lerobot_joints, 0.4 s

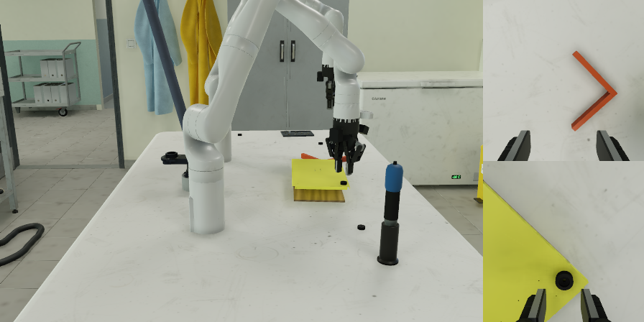R joints 43 32 26 105 -19 47 33, 454 -143 874, 0 0 -100, 64 -77 0, 32. L joints -19 23 -23 96 10 63 7, 490 345 981, 0 0 -100, -26 -97 0, 58. Camera 166 -1569 1303, -1 96 -28, 100 1 -1
{"right_j1.pos": 43.1, "right_j2.pos": 32.3, "right_j3.pos": 26.1, "right_j4.pos": 105.3, "right_j5.pos": -19.0, "right_j6.pos": 46.7, "right_j7.pos": 32.6, "right_grip.pos": 37, "left_j1.pos": -18.6, "left_j2.pos": 23.3, "left_j3.pos": -23.3, "left_j4.pos": 96.2, "left_j5.pos": 10.3, "left_j6.pos": 62.5, "left_j7.pos": 7.2, "left_grip.pos": 68}

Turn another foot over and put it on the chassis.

{"right_j1.pos": 43.6, "right_j2.pos": 32.1, "right_j3.pos": 26.8, "right_j4.pos": 105.1, "right_j5.pos": -19.1, "right_j6.pos": 47.3, "right_j7.pos": 32.7, "right_grip.pos": 37, "left_j1.pos": -18.6, "left_j2.pos": 23.2, "left_j3.pos": -23.3, "left_j4.pos": 96.2, "left_j5.pos": 10.3, "left_j6.pos": 62.5, "left_j7.pos": 7.2, "left_grip.pos": 68}
